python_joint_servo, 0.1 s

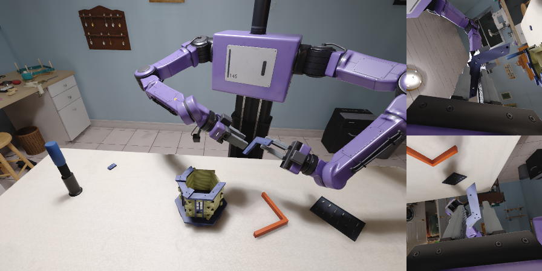R joints 69 32 98 100 104 67 95, 397 77 236, -37 75 -55, -89 -45 -1, 33. L joints 95 66 38 107 56 -86 -77, 389 156 247, 1 -97 26, 67 -18 -72, 19. Torso joints 795. Base. Camera 942 199 620, -74 -37 -56, -45 89 1
right.servo_j([1.211, 0.559, 1.703, 1.740, 1.812, 1.165, 1.661])
right.gripper.move(0.033)
left.servo_j([1.657, 1.145, 0.664, 1.860, 0.977, -1.493, -1.339])
left.gripper.move(0.019)
torso.move(0.795)
base.move(0.000, 0.000, 0.000)

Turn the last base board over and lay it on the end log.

right.servo_j([1.205, 0.549, 1.697, 1.740, 1.806, 1.151, 1.669])
left.gripper.move(0.000)
